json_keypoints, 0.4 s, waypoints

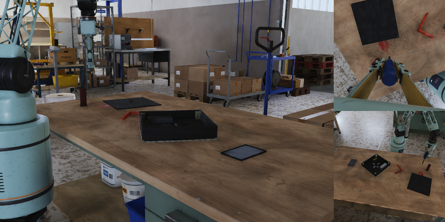R 703 -65 266, -1 -2 -100, -96 -28 2, 31. Base. Camera -1141 -808 419, 96 15 -22, 16 -99 0
{"arm": {"points": [704.5, -62.7, 386.0, 727.6, -58.3, 265.7, 678.9, -72.6, 266.5]}, "base": [0.0, 0.0, 0.000]}

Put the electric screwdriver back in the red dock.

{"arm": {"points": [754.7, 9.3, 392.6, 774.4, 15.0, 272.6, 735.0, 3.4, 272.6]}}
